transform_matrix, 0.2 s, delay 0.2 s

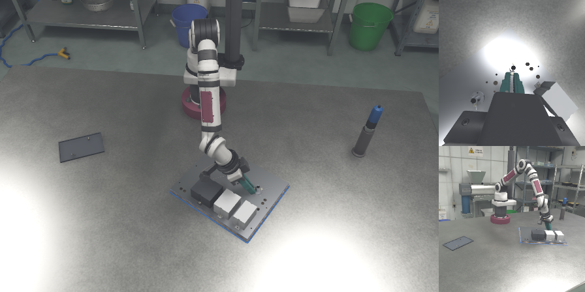R 394 199 32, -8 47 -88, 97 26 5, 6. Camera 1034 167 965, -65 -7 -76, -10 99 0
matrix: -0.250 0.965 -0.077 0.394 0.844 0.256 0.471 0.199 0.474 0.053 -0.879 0.032; gripper: 0.006

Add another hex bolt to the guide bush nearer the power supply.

matrix: -0.250 0.965 -0.076 0.394 0.845 0.256 0.471 0.199 0.474 0.053 -0.879 0.032; gripper: 0.021
